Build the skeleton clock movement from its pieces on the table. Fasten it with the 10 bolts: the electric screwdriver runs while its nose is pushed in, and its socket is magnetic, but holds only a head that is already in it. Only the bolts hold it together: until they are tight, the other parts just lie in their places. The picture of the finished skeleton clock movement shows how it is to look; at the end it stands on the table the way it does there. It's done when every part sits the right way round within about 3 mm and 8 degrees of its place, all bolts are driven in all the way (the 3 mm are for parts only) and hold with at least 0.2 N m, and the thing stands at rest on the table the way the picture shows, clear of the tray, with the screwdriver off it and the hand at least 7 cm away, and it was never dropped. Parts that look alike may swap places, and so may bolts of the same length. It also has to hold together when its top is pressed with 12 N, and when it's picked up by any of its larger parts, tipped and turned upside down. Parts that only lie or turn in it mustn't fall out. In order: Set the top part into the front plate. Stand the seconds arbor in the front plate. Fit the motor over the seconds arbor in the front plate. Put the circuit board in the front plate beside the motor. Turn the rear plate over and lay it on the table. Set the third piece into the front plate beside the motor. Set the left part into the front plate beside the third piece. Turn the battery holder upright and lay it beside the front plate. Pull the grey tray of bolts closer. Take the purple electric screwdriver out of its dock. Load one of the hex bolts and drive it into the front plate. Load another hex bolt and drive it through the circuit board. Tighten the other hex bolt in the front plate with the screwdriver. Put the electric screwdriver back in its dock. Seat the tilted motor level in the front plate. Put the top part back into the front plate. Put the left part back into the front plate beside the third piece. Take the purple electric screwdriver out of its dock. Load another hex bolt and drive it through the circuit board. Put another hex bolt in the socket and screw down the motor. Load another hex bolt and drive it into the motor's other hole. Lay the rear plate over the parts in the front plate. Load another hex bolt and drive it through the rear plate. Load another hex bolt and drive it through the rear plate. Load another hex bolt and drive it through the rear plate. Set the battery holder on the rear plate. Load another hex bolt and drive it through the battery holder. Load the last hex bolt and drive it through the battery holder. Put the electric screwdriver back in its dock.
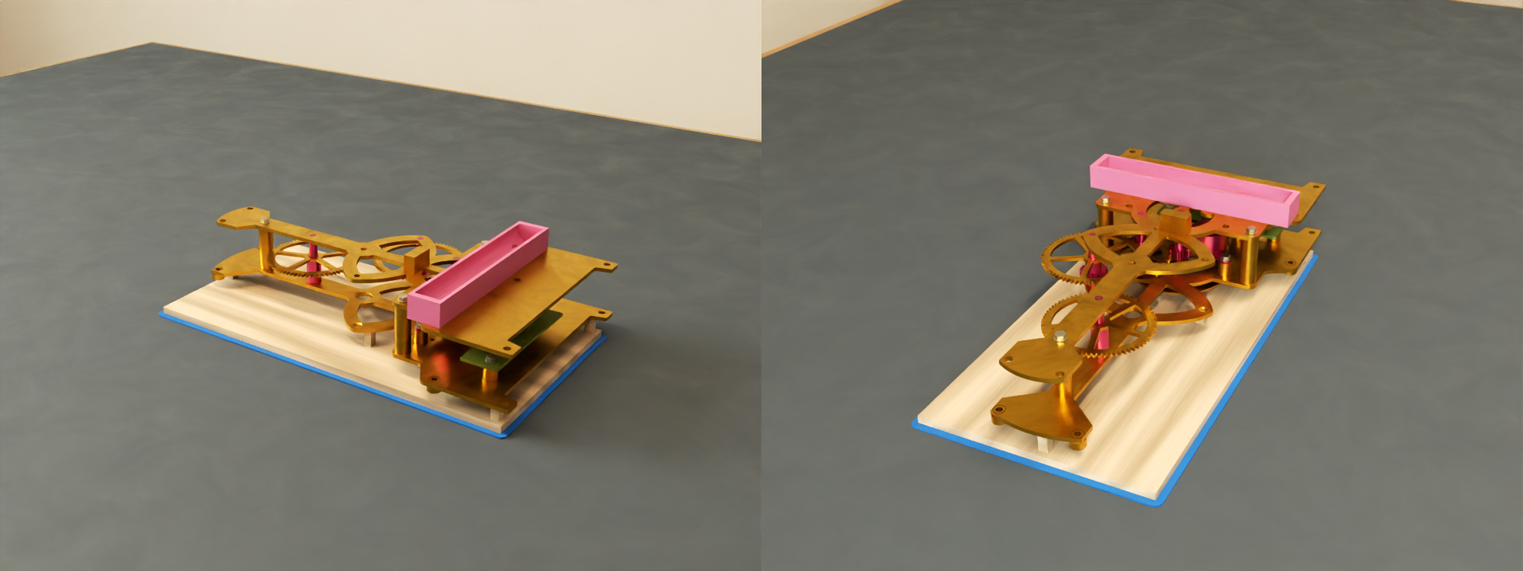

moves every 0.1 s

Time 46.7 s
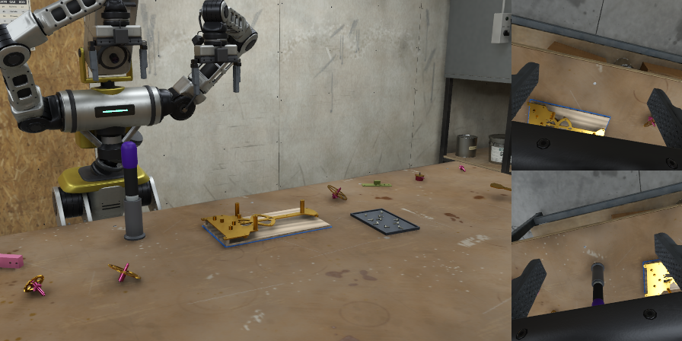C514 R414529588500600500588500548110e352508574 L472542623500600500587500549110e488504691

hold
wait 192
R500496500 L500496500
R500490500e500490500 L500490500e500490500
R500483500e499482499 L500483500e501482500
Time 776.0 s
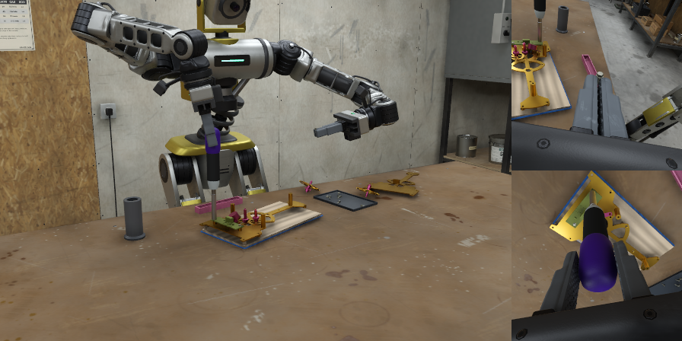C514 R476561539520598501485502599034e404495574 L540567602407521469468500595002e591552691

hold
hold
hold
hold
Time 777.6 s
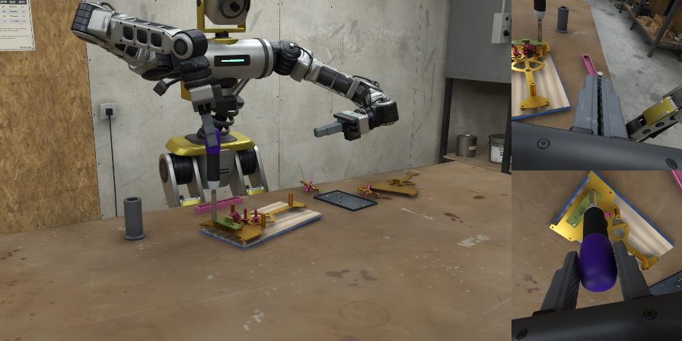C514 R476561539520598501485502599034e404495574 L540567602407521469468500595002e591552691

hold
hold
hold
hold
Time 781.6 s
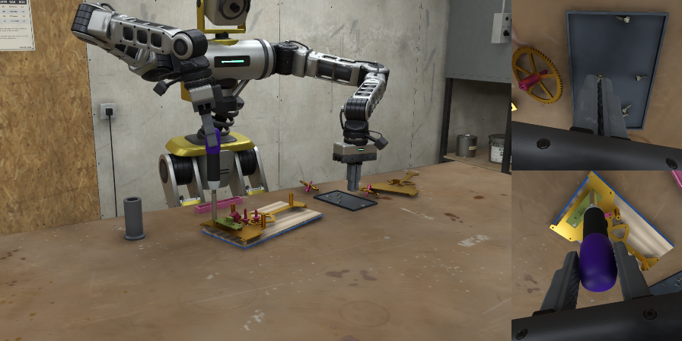C514 R476561539520598501485502599034e404496574 L566606596499600499412498453002e589536663

L501515500
hold
L500501500500500500500
L500500499
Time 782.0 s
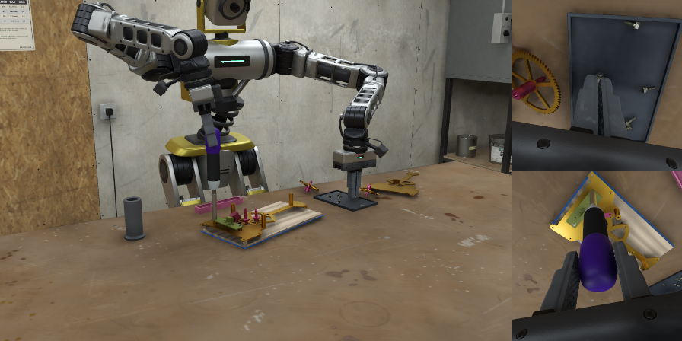C514 R476561539520598501485502599034e404496574 L566610596500600500412500452002e589538662

hold
hold
L499501499
L499504499
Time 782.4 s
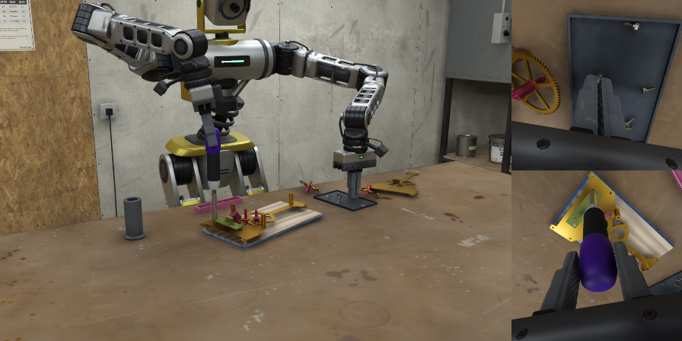C514 R476561539520598501485502599034e404496574 L566610595500600500412500452002e589538662

L500505499
L500503499
hold
hold
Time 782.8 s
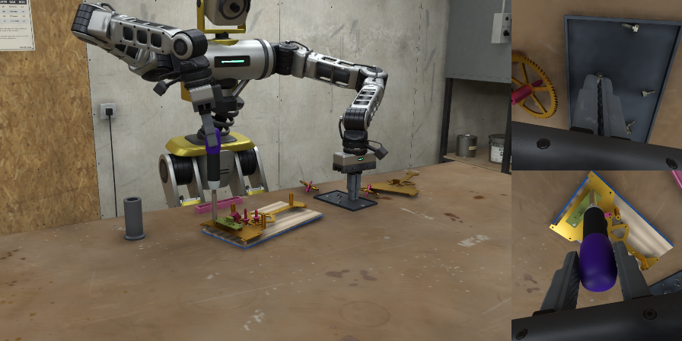C514 R476561539520598501485502599034e404496574 L566612595500600500412500452002e588539662

hold
hold
L500500500500500500510
hold
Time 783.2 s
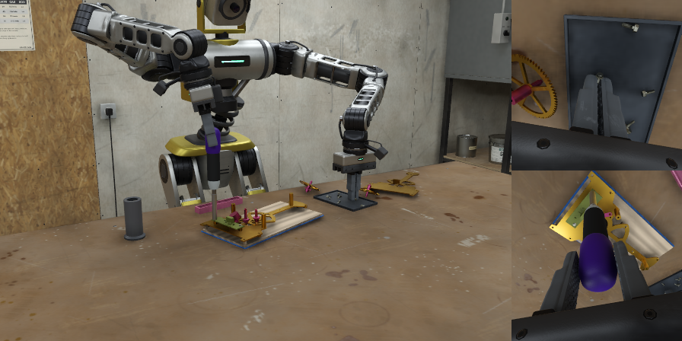C514 R476561539520598501485502599034e404496574 L566612595500600500412500452007e588539662

hold
hold
hold
hold
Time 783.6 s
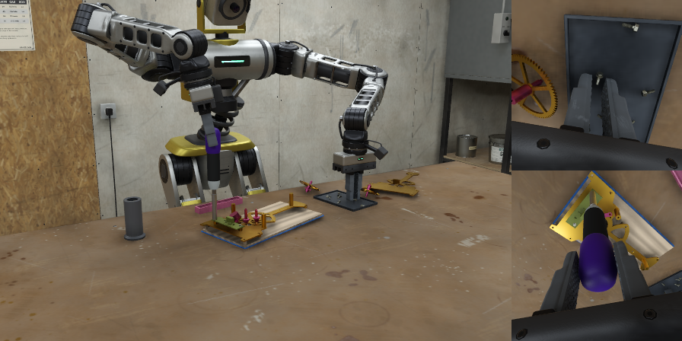C514 R476561539520598501485502599034e404496574 L566611595500600500412500452012e588539662

L500496499
L500486500
L499480500
L499481499
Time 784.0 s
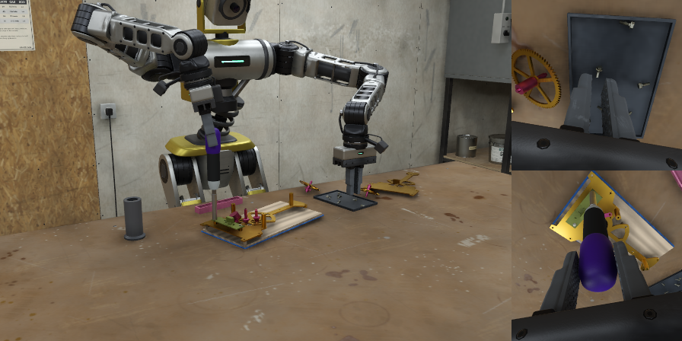C514 R476561539520598501485502599033e404496574 L566606595500600499412500452012e589536662

L500487499
hold
L500499500
hold
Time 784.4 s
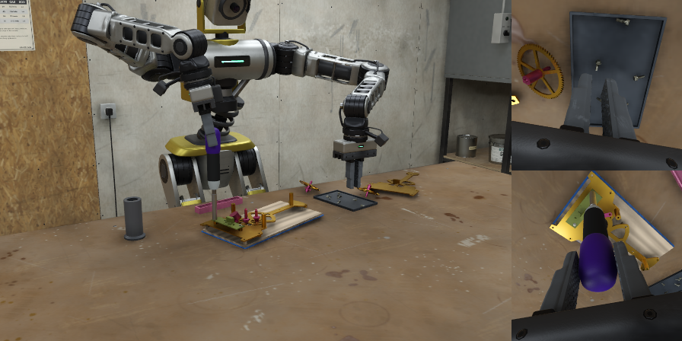C514 R476561539520598501485502599034e403496574 L566603595500600499412500452012e589535662

hold
hold
hold
hold
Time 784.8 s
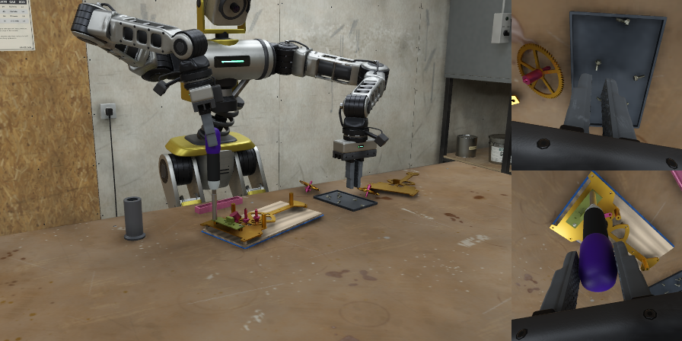C514 R476561539520598501485502599034e404496574 L565603595500600500412500452012e589535662

hold
hold
hold
hold
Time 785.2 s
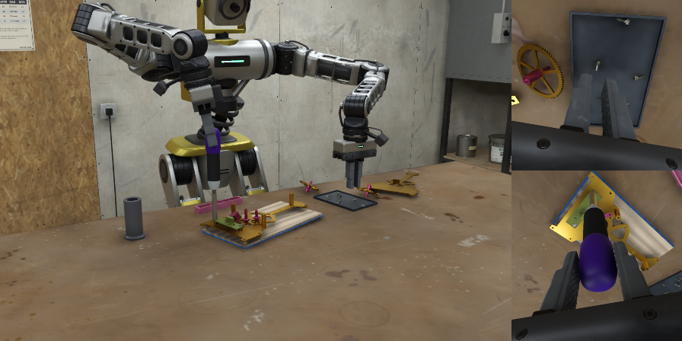C514 R476561539520598501485502599034e404496574 L565603595500600500412500452012e589535662

hold
hold
hold
hold
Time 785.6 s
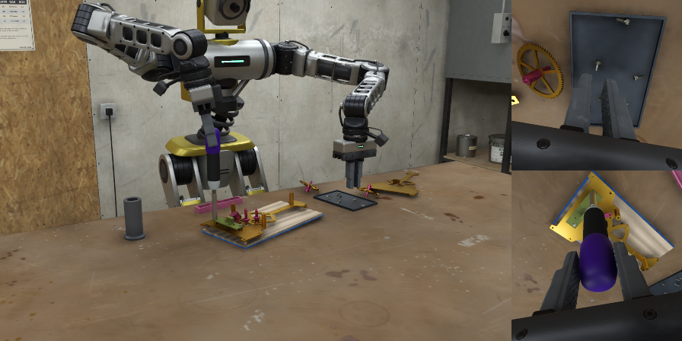C514 R476561539520598501485502599034e404496574 L565603595500600500412500452012e589535662

hold
hold
hold
hold
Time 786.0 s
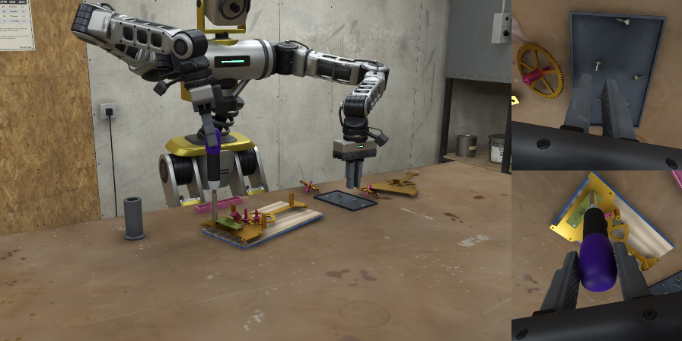C514 R476561539520598501485502599034e404496574 L565603595500600500412500452012e589535662

hold
hold
hold
hold
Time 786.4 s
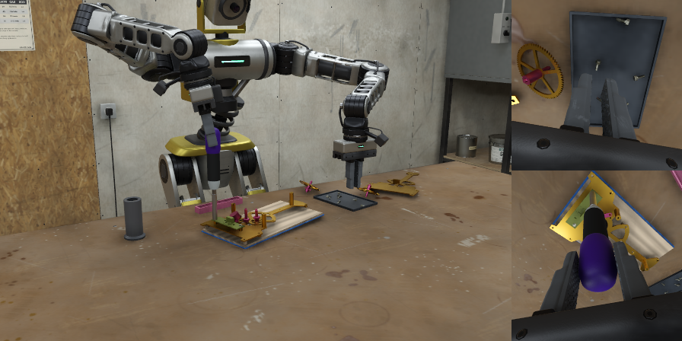C514 R476561539520598501485502599034e404496574 L565603595500600500412500452012e589535662

hold
hold
hold
hold
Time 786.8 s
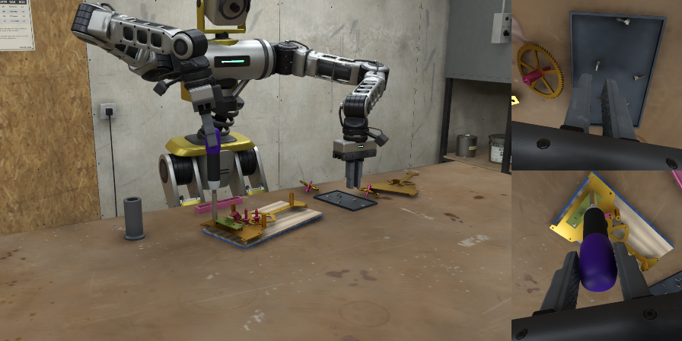C514 R476561539520598501485502599034e404496574 L565603595500600500412500452012e589535662

hold
hold
hold
hold
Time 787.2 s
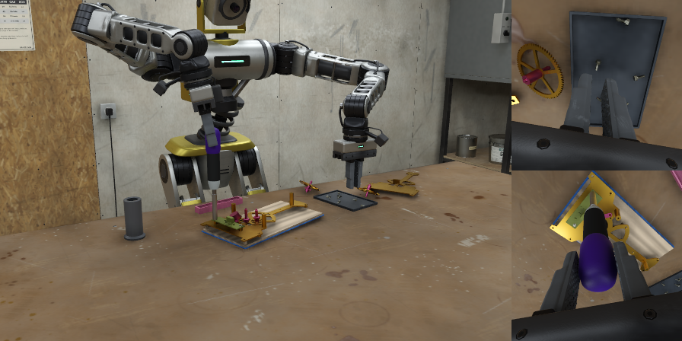C514 R476561539520598501485502599034e404496574 L565603595500600500412500452012e589535662

hold
hold
hold
hold
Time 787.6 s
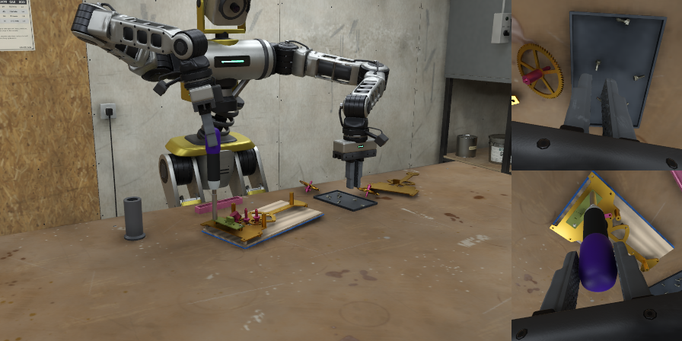C514 R476561539520598501485502599034e404496574 L565603595500600500412500452012e589535662

hold
hold
hold
hold
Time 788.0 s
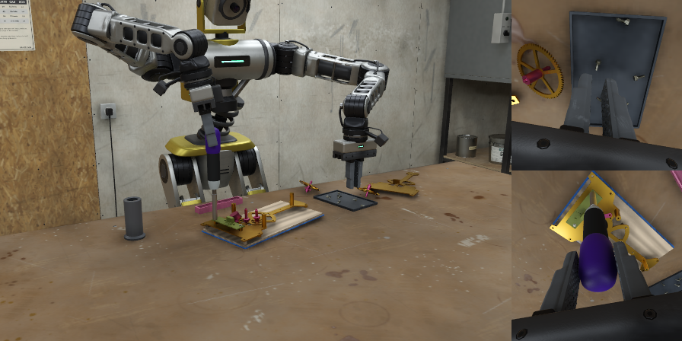C514 R476561539520598501485502599034e404496574 L565603595500600500412500452012e589535662

hold
hold
hold
hold
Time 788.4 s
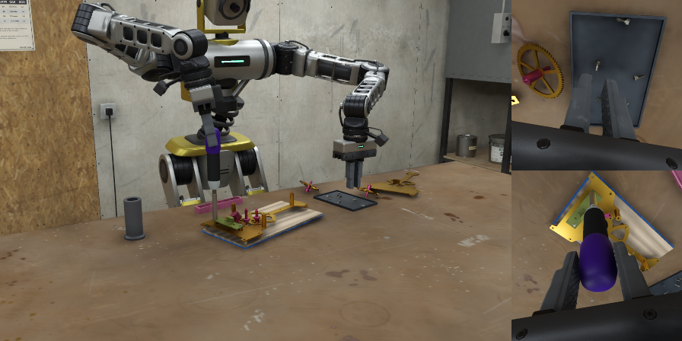C514 R476561539520598501485502599034e404496574 L565603595500600500412500452012e589535662

hold
hold
hold
L498496499500500500488
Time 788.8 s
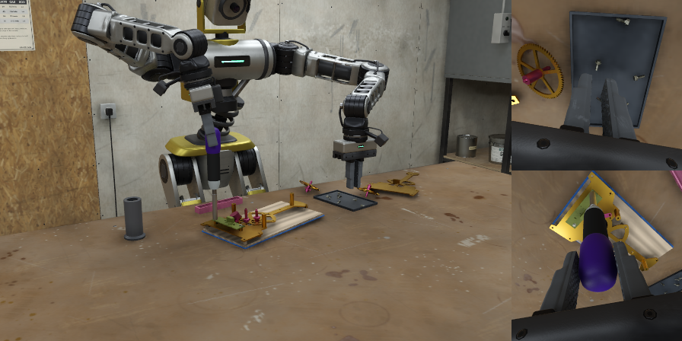C514 R476561539520598501485502599034e404496574 L565603595500600500412500452012e589535662

L494485496
L484478491500500501500
L469481485499500502500
L458487480498500502500
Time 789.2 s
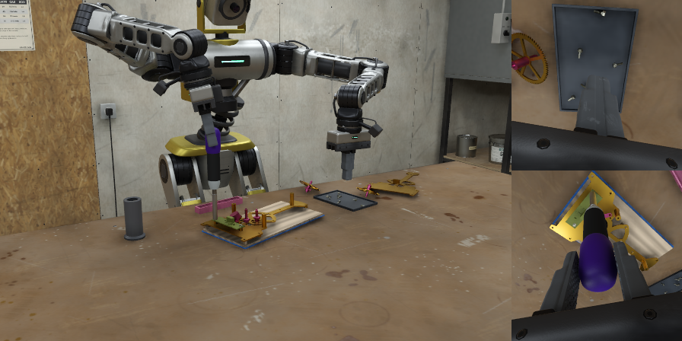C514 R476561539520598501485502599034e404496574 L558596591499600499412498452000e588533658

L455490478497500502500
L455491478497500503500e481497473
L455493478497500503500
L454495479497500503500
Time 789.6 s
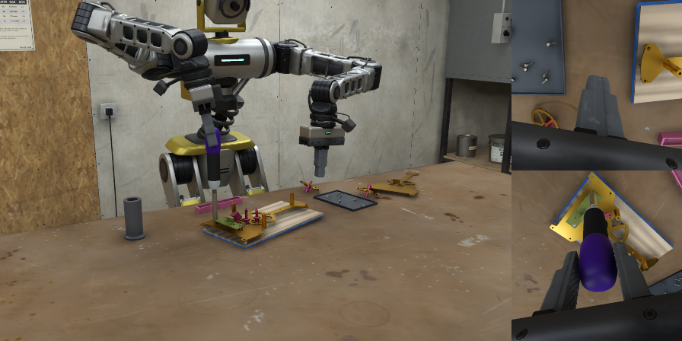C514 R476561539520598501485502599034e404495574 L541592583495600495413494452000e579532646

L452498479497500503500
L452499478497500503500
L453503478497500503500
L454507478497500502500
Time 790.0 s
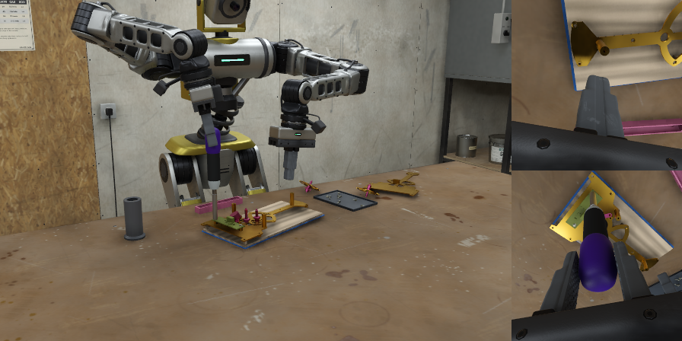C514 R476561539520598501485502599034e404495574 L520591574491599491413488452000e567534635

L454508479497500502500
L455509479497500503500
L457511480497500503500
L462516482497500502500
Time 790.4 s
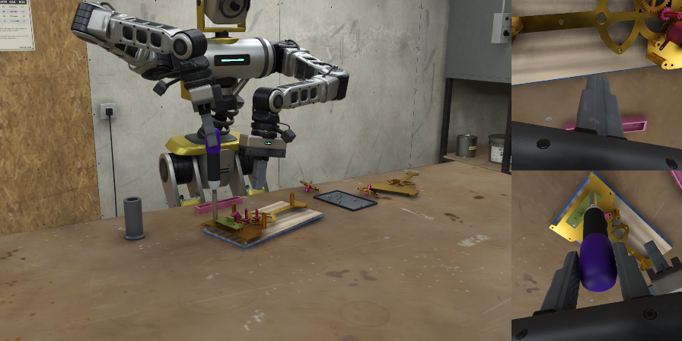C514 R476561539520598501485502599033e404495574 L498596564487598487414482453000e551537627

R501502499 L474523488
R501502499 L487526493499500501500
L497523497
L501515498
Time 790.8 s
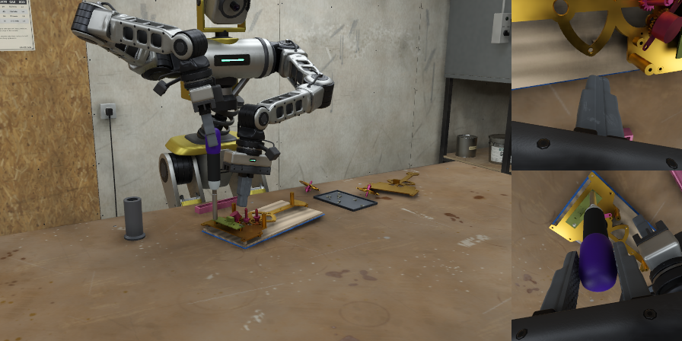C514 R476561539520598502485501599034e404495574 L491605560486598485414480453000e543542625

L501507499
hold
R500502499501501498490
R500502500500501499490
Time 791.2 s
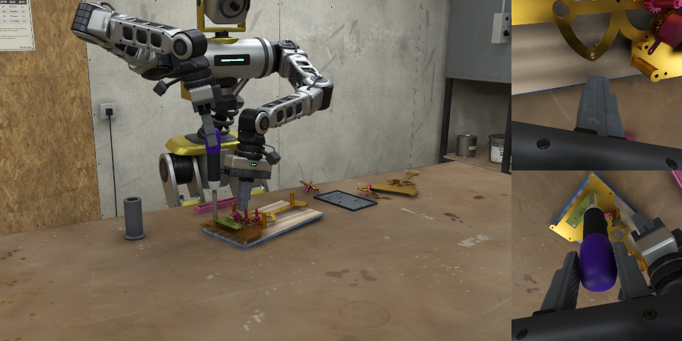C514 R476561539520598502485501599034e404495574 L491607560486598485414480453000e542542625

R500501500500500499490
R500502499501500499490
hold
hold
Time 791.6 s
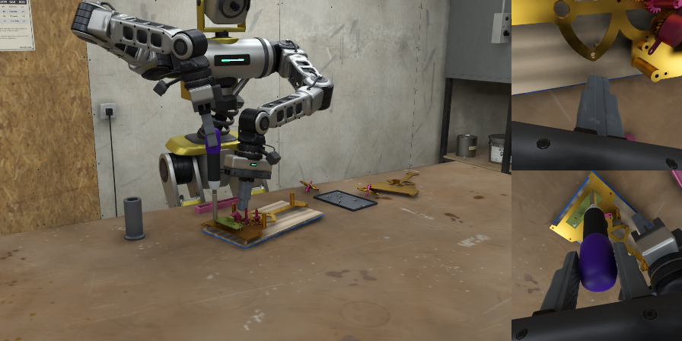C514 R476561539520598501485502599034e404495574 L491607560486598485414480453000e542542625

hold
hold
hold
hold
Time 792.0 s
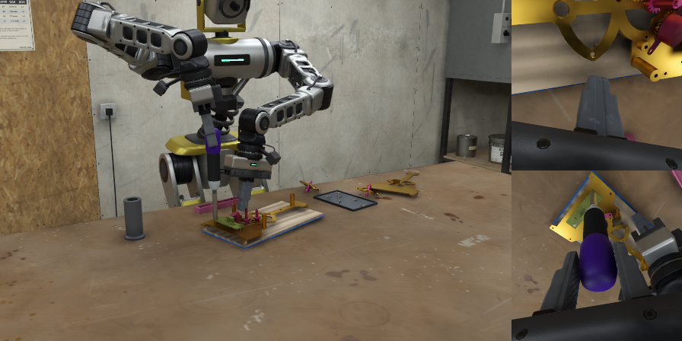C514 R476561539520598501485502599034e404495574 L491607560486598485414480453000e542542625

hold
hold
hold
hold
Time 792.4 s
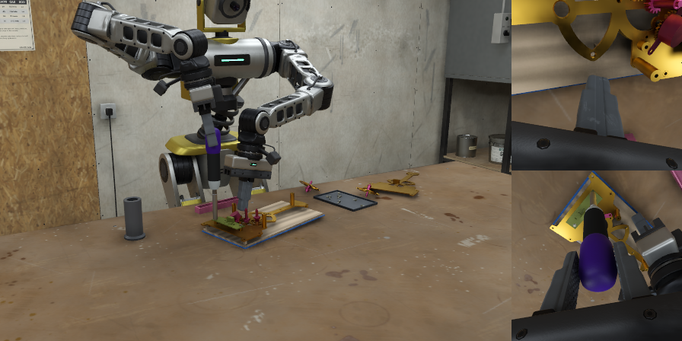C514 R476561539520598501485502599034e404495574 L491607560486598485414480453000e542542625

hold
hold
hold
hold
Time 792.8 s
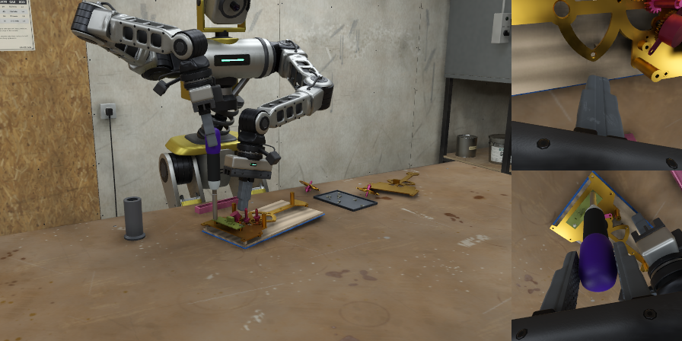C514 R476561539520598501485502599034e404495574 L491607560486598485414480453000e542542625

hold
hold
hold
hold
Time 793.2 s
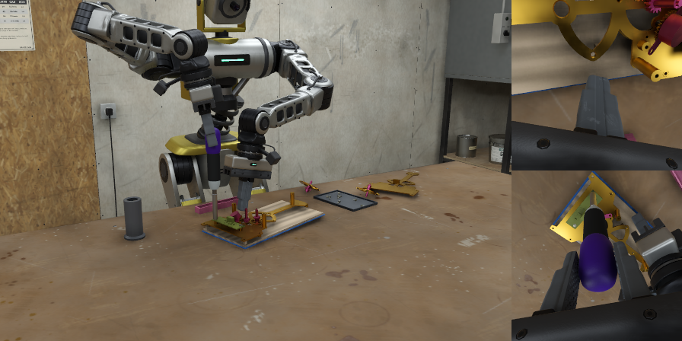C514 R476561539520598501485502599034e404495574 L491607560486598485414480453000e542542625

hold
hold
hold
hold
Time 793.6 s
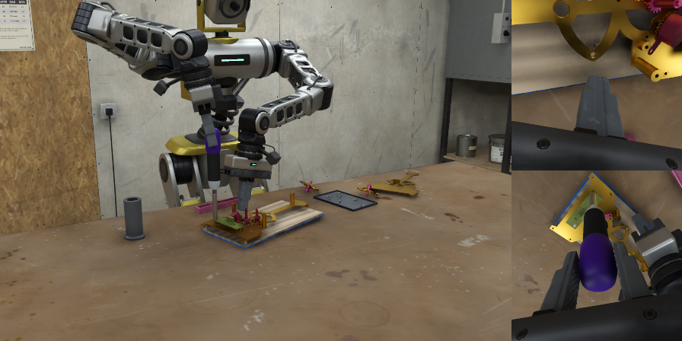C514 R476561539520598501485502599034e404495574 L491607560486598485414480453000e542542625

hold
hold
hold
hold
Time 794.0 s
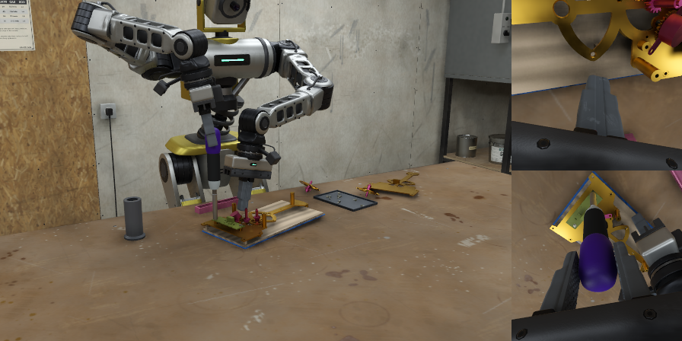C514 R476561539520598501485502599034e404495574 L491607560486598485414480453000e542542625

hold
hold
hold
hold
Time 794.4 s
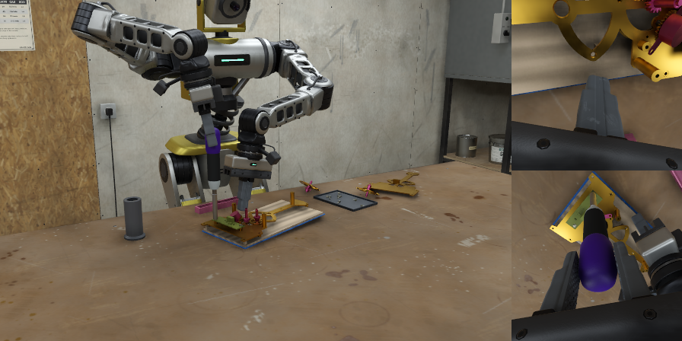C514 R476561539520598501485502599034e404495574 L491607560486598485414480453000e542542625

hold
hold
hold
hold
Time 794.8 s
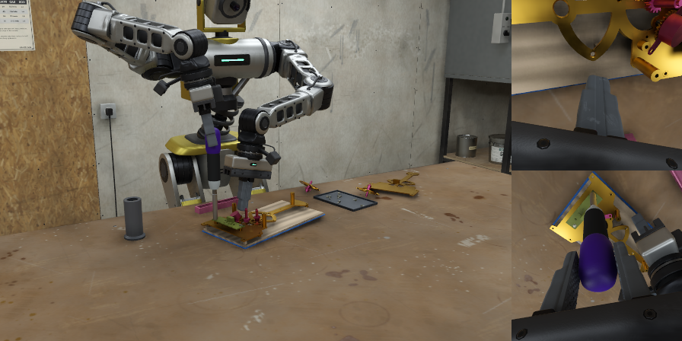C514 R476561539520598501485502599034e404495574 L491607560486598485414480453000e542542625

hold
hold
hold
hold
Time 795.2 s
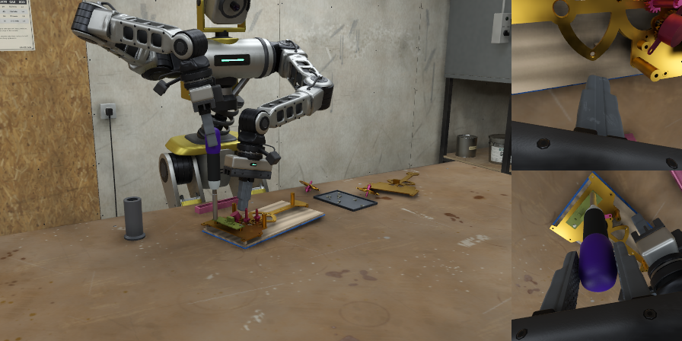C514 R476561539520598501485501599034e404495574 L491607560486598485414480453000e542542625

hold
hold
hold
hold
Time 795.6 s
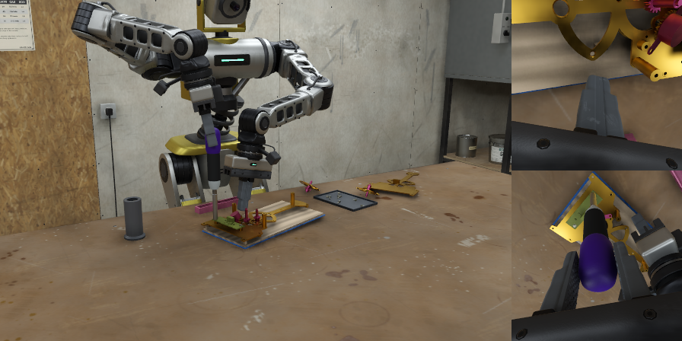C514 R476561539519598501485502599034e404495574 L491607560486598485414480453000e542542625

hold
hold
hold
hold
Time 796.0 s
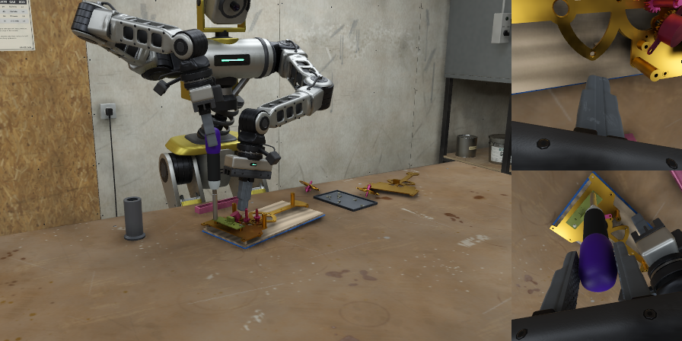C514 R476561539519598501485502599034e404495574 L491607560486598485414480453000e542542625

hold
hold
L500501500
L500503500
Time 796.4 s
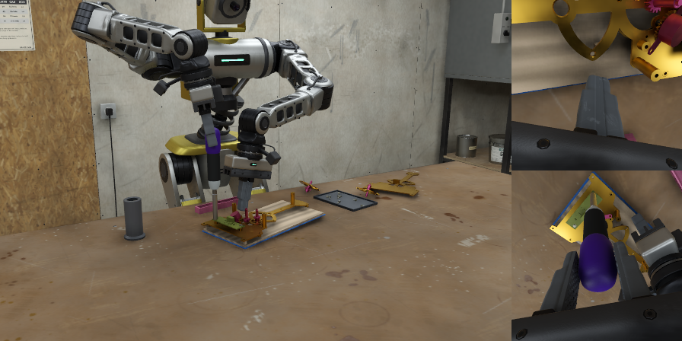C514 R476561539519598501485502599034e404495574 L491607560486598485414480453000e542542625

L499505500
L499506500
L500506500
L500506500
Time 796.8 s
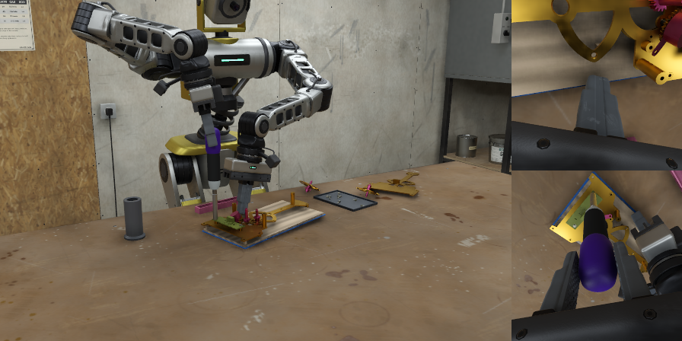C514 R476561539519598501485502599034e404495574 L491609560486598485414480453000e542544625

L500506499
L499505499
L499505500
hold
